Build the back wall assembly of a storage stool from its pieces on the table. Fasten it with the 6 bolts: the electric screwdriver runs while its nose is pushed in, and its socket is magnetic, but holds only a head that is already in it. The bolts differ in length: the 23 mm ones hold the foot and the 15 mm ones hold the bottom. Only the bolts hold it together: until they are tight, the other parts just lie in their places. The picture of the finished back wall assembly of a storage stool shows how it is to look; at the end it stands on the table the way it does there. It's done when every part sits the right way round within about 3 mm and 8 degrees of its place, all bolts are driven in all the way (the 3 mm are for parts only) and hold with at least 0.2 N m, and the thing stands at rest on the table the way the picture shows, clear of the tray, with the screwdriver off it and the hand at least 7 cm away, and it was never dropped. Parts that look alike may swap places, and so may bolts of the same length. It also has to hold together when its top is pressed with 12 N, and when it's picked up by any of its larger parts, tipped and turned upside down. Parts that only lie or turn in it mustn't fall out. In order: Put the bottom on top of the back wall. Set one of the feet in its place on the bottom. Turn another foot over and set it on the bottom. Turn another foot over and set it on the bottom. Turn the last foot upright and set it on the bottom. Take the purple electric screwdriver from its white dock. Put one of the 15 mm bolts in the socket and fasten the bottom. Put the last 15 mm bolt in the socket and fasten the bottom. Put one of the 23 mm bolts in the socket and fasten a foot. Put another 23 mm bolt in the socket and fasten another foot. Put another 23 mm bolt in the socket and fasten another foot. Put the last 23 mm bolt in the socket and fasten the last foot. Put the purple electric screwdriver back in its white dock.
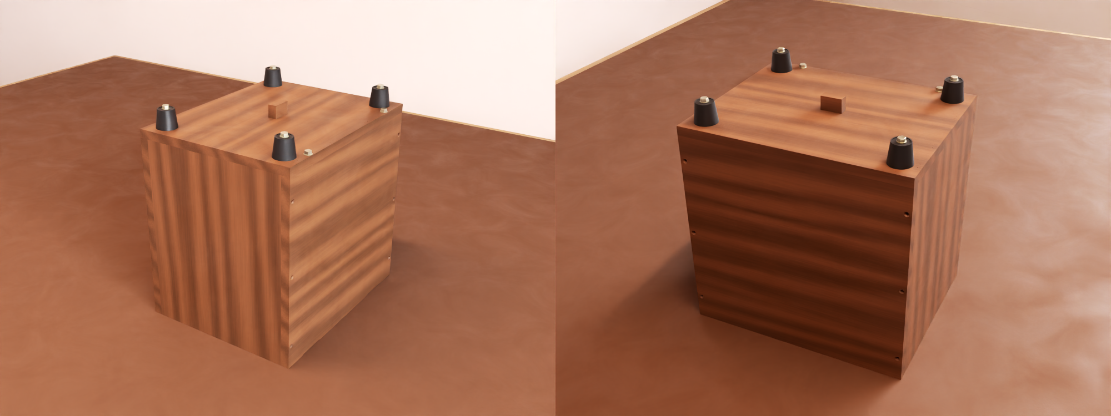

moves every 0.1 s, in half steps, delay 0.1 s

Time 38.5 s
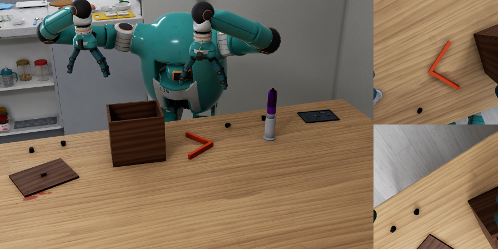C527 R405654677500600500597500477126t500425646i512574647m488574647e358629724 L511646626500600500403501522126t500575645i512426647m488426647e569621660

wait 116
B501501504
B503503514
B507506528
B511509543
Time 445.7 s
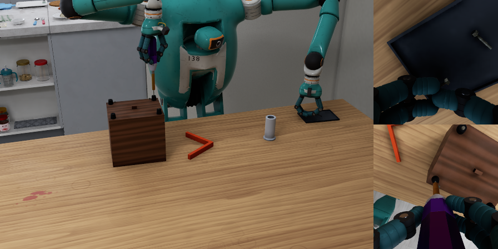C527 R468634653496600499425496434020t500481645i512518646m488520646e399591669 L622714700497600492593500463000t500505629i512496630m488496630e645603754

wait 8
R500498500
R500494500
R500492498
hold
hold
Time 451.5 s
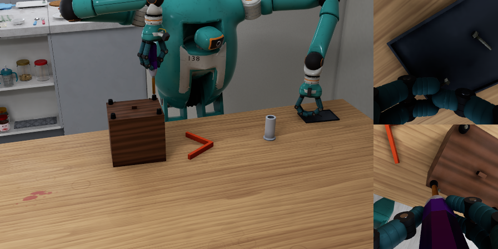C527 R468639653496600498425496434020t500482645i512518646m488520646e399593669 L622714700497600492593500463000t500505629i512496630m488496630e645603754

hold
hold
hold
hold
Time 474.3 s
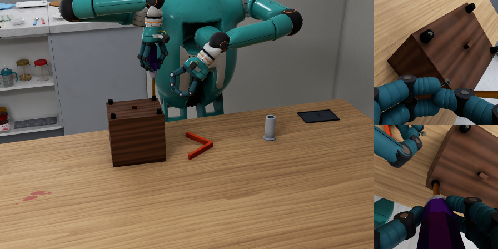C527 R468641652496600498425496434021t500481645i512518646m488520646e399593669 L487661639433571481430447548000t500505629i512496630m488497630e592611685

hold
hold
hold
hold
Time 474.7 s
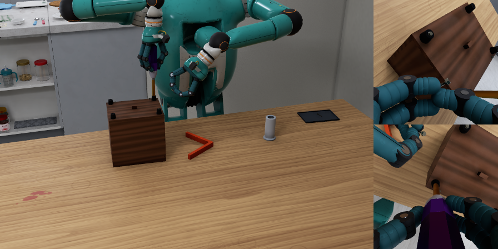C527 R468641652496600498425496434021t500481645i512518646m488520646e399593669 L487661639433571481430447548000t500505629i512496630m488497630e592611685

hold
hold
hold
hold
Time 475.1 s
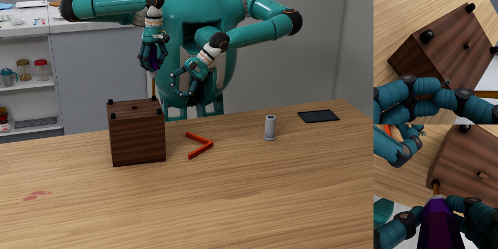C527 R468641652496600498425496434021t500481645i512518646m488520646e399593669 L487661639433571481430447548000t500505629i512496630m488497630e592611685

hold
Ri500481493
hold
hold
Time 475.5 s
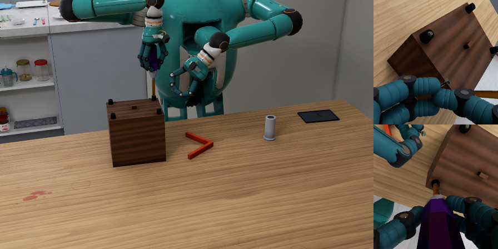C527 R468641652496600498425496434021t500481645i512518646m488520646e399593669 L487661639433571481430447548000t500505629i512496630m488497630e592611685

hold
hold
hold
hold
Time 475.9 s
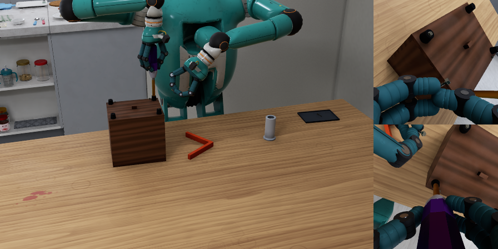C527 R468641652496600498425496434021t500481645i512518646m488520646e399593669 L487661639433571481430447548000t500505629i512496630m488497630e592611685

hold
hold
hold
hold
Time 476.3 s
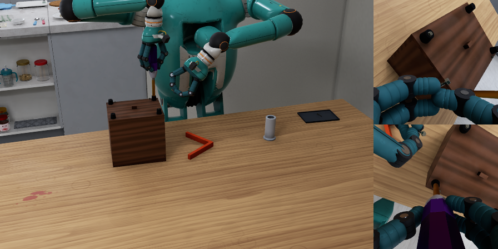C527 R468641652496600498425496434021t500481645i512518646m488520646e399593669 L487661639433571481430447548000t500505629i512496630m488497630e592611685

hold
hold
R500504502
R500498502
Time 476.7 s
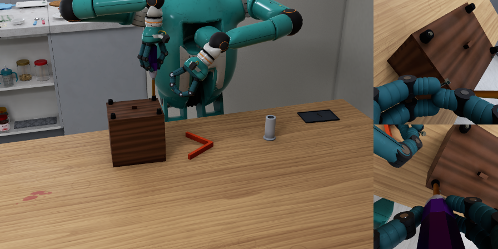C527 R468641652496600498425496434021t500481645i512518646m488520646e399593669 L487661639433571481430447548000t500505629i512496630m488497630e592611685

R500492500
R500484500
R500476500t500527486
R497468495503504492500
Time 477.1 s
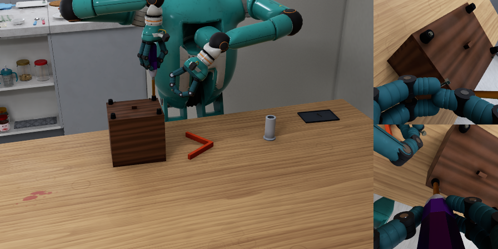C527 R468639652496600499425496433021t500481645i512518646m488520646e399593669 L487661639433571481430447548000t500505629i512496630m488497630e592611685

R493468491506508485500i500480492
R487470480510510475500
R482474467513514465500m500476490
R476478456516518460500
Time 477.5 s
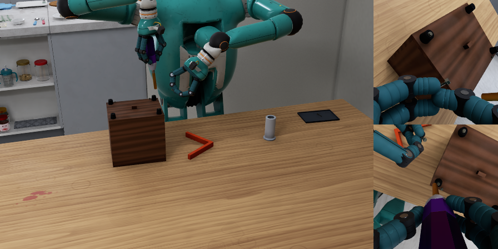C527 R467631649511599504422511439021t500482645i512519646m488521646e392591676 L487660639433571480430447548000t500505629i512496630m488497630e592611685

R471482448518520456500
R466486441520520454500t500526487
R464490440522520455500
R469494447522518459500
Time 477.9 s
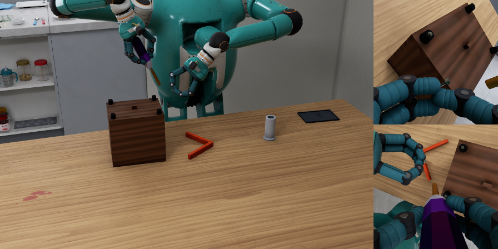C527 R462628639540591513422541452021t500482645i512519646m488521646e387593683 L487660639433571480430447548000t500505629i512496630m488497630e592611685

R476498458519514466500
R484500471513510476500
R492498485508506485500
R497498494505504493500
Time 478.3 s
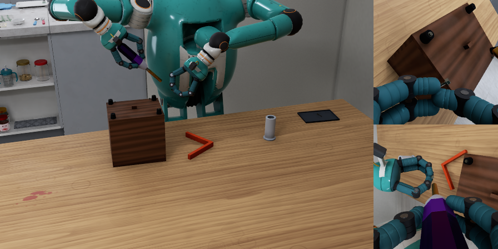C527 R457627630564575519432566468021t500482645i512519646m488521646e385596684 L487661639433571481430447548000t500505629i512496630m488497630e592611685

hold
hold
R500500500
hold
hold
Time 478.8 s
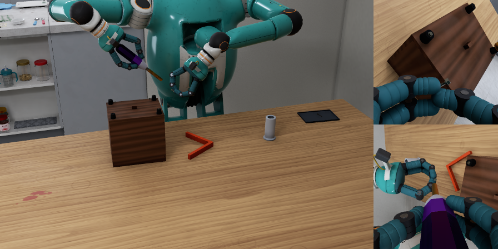C527 R456627629567572519434569470021t500482645i512519646m488521646e385597684 L487661639433571481430447548000t500505629i512496630m488497630e592611685

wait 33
R502500502502502500500
R506504503508510503500i500479492
R511510506515518506500
R517518510523530509500e499490506
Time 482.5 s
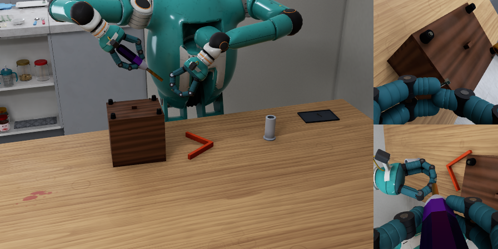C527 R457627630567572519432569474021t500482645i512519646m488521646e385596684 L487661639433571481430447548000t500505629i512496630m488497630e592611685

R523522511531538510500t500526488 Le500496500
R521520511531538510500
R519528509529534510500
R515510506515522506500
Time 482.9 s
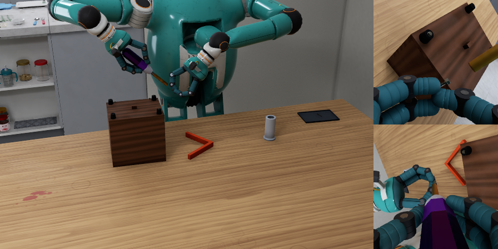C527 R461633632566573518425566507021t500482645i512519646m488521646e384596685 L487662639433571481430446547000t500505629i512496630m488497630e592611685

R509508505508510503500
R506504503 L500500502
hold
hold
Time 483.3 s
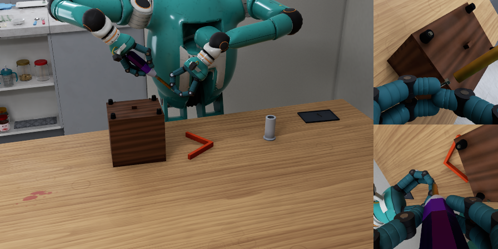C527 R464635633566574517425562520021t500482645i512519646m488521646e384596685 L487660639433571481430447548000t500505629i512496630m488497630e592610685

hold
hold
hold
Ri500479491
hold
hold
hold
hold
hold
hold
hold
hold
hold
hold
hold
hold
hold
Rt500525488
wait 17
R500500500
R500502498
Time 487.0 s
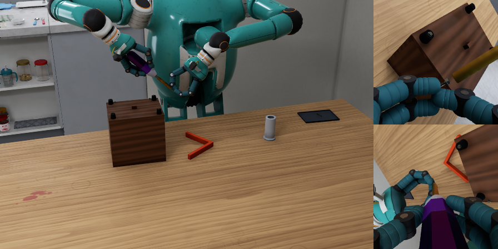C527 R464635633566574517425563520021t500482645i512519646m488521646e384596685 L487660639433571481430447548000t500505629i512496630m488497630e592610685

R502502498
R504502499
R504502501
R504502503
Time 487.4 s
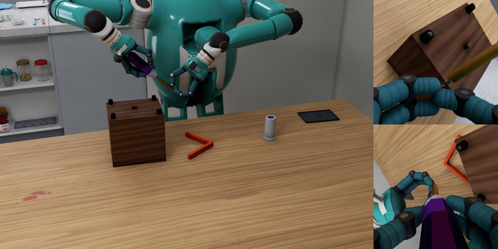C527 R464635632566574517425563520021t500482645i512519646m488521646e385596684 L487660639433571481430447548000t500505629i512496630m488497630e592610685

hold
hold
R502498502488492498500 Lt500497498
R502498502476480497500
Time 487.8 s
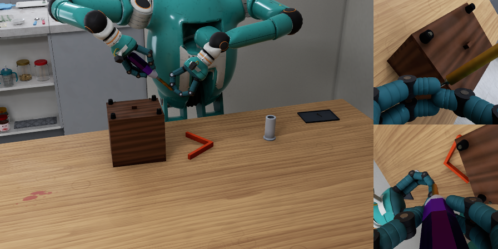C527 R465636633566574516425564516021t500482645i512519646m488521646e384596685 L487660639433571481430447548000t500505629i512496630m488497630e592610685

R501498504474476496500
R500498502478480495500
R500498500496496499500i500478491
R500498498516514504500
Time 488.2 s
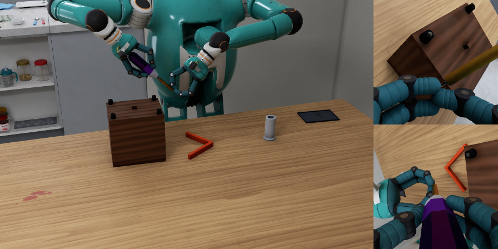C527 R465636633566574514425566497021t500482645i512519646m488521646e384596686 L487660639433571481430447548000t500505629i512496630m488497630e592610685

R500498498525526506500
R500500500527530506500
R500500500527528506500
R498498500525526506500
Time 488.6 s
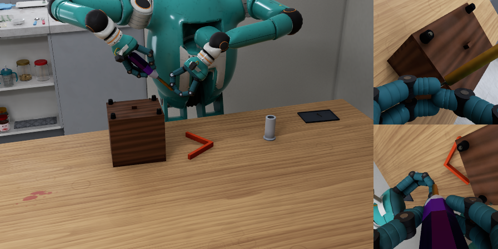C527 R465636633565574515425561523021t500482645i512519646m488521646e384596685 L487660639433571481430447548000t500505629i512496630m488497630e592610685

R500500500518518504500
R500500500510510501500
R500498500502502500500
R498496500496496499500
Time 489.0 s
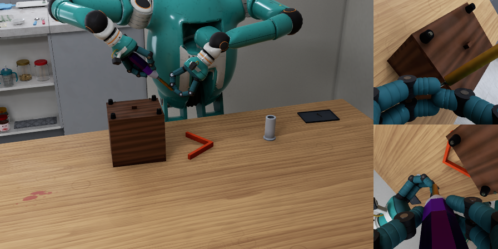C527 R465636633566574516427556539021t500482645i512519646m488521646e385596684 L487661639433571481430447548000t500505629i512496630m488497630e592610685

hold
hold
hold
hold
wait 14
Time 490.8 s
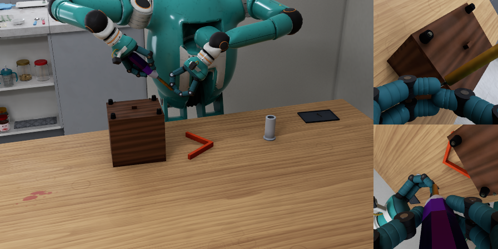C527 R465636633565574516426557536021t500482645i512519646m488520646e385596684 L487660639433571481430447548000t500505629i512496630m488497630e592610685

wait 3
L502502500
Lt500498498i500502499m500501499
Lt500502500i500498500m500497500
L500500500t500506501i500494501m500494501
Lt500506501i500493501m500493501
Lm500495501
Rt500525489
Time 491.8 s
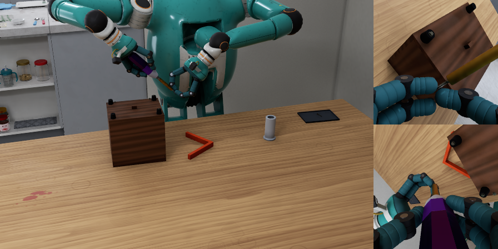C527 R465636633565574516426557536021t500482645i512519646m488521646e385596685 L487661639433571481430447548000t500509630i512492631m488492630e592611685

hold
Lt500501500m500499500
Rt500525488i500478490 L500500500t500504500i500497500m500496500
hold
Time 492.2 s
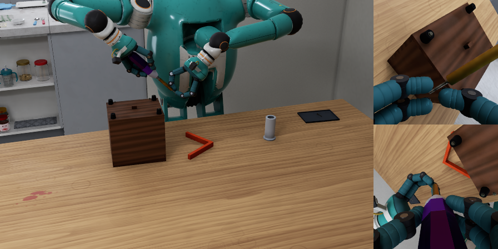C527 R465636633565574516426557536021t500481645i512518646m488520646e385596685 L487661639433571481430447548005t500511630i512489631m488490631e592610685

hold
Lm500499500
hold
L502500500
R498498502 L506502501
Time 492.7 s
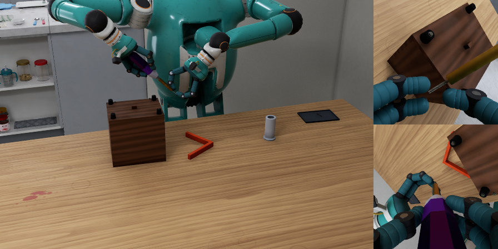C527 R465636633565574516426557536021t500481645i512518646m488520646e385596685 L487661639433571481430447548012t500515630i512487631m488486631e592611685

R496496501 L512502504
R492490499 L519502507500502498500
R486486498500500502500 L529504510499504496500t500498500i500501500m500502500
R476480501497500510500 L540508516497506494500t500497499i500502499m500502499
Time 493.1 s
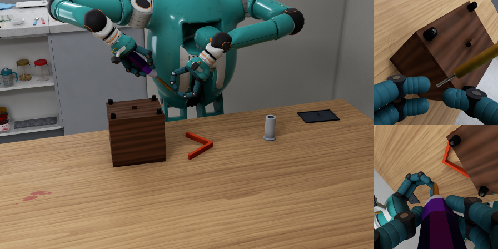C527 R464635633565574516426557536021t500481645i512518646m488520646e384596685 L489661639433572481430447548012t500515630i512486631m488486631e594611685

R463474505495500520500 L553514524495506491500t500496498i500504498m500503499
R448470511494500531500 L568518532495510489500t500499500i500501500m500501500
R432472521492500541500 L580522537494512485500
R423474530489500547500 L587524542494514483500t500501501
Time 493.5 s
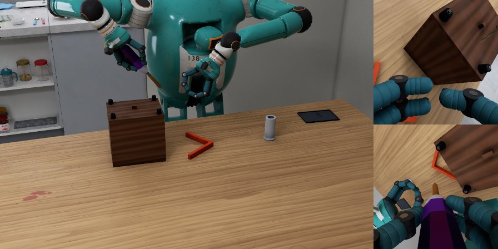C527 R454630634551585513417544534021t500481645i512518646m488520646e383591689 L503665645437576482430455555007t500512629i512489630m488488630e607609692

R419478533489500551500 L590526547494514485500i500499500
R423488532491500553500 L593528545494514485500e562488549
R434500527491500551500i500479491 L593528541494514483500
R451508519492498541500 L593526539496514483500
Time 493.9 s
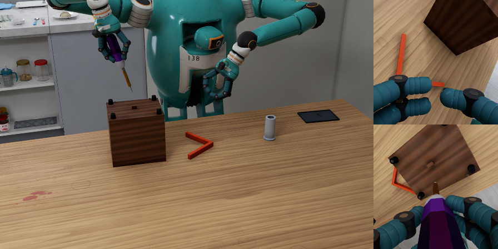C527 R438627640521598507407517533021t500481645i512518646m488520646e382587693 L521670654444581484431465563008t500513630i512488631m488488631e618608700

R470512514494498531500 L593526541496516483500
R485510508497500520500 L591526543496516485500
R495504503499500510500 L591526545496516485500
L591526545496516485500e540486560
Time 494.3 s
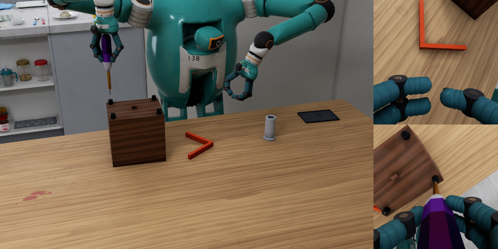C527 R430629643496600502405496532021t500481645i512518646m488520646e381586695 L542676663453587486435476572008t500513630i512488631m488488631e629607712

R500500500 L591526545498514484500
L591526545498514484500
L591526543498516486500
L593528543498516486500
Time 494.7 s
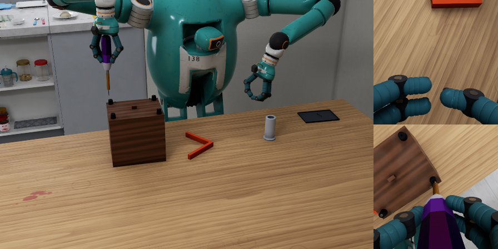C527 R430630643495600502405495532021t500481645i512518646m488520646e381587694 L562681673462592489441485579008t500513630i512488631m488488631e638604726

L593530543498516486500
L591530541498516486500
L592530539500516484500e511486552
L591532541500518484500
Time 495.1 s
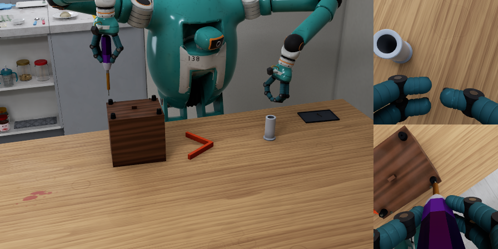C527 R430630643495600502405495532021t500481645i512518646m488520646e381587694 L583688682470595491450492586008t500513630i512488631m488488631e643603741

L591532543500518486500
L591536545500516486500
L589532543500516486500
L589534541500518486500
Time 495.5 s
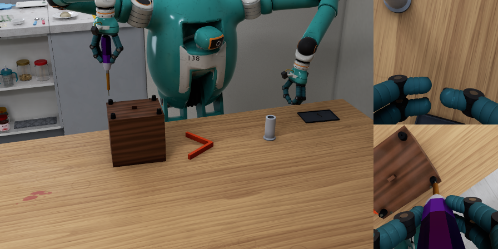C527 R430630643495600502405495532021t500481645i512518646m488520646e381587694 L603695692480598494461497592008t500513630i512488631m488488631e645601752

L592536539502518486500
L587538540502516486500
L583536540502516486500
L574536534502516486500e501500510
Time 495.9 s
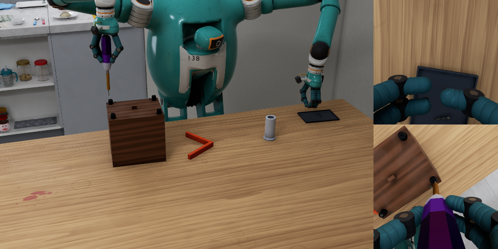C527 R430630643495600502405495532021t500481645i512518646m488520646e381587694 L623703701489599497473500596008t500513630i512488631m488488631e645600760

L563538529502516486500
L546534520502514488500
L529528512501510492500
L513522508501506494500
